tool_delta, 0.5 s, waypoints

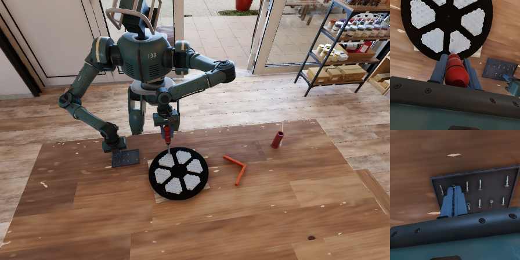R -380 968 647, 0 100 0, 95 0 30, 2. L -103 782 644, 5 97 -25, -98 0 -21, 30. Base. Camera 983, 3 75 66, 100 -4 0

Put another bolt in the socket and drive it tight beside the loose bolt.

R499500499500500500498 L500500500500500499470 B500500500
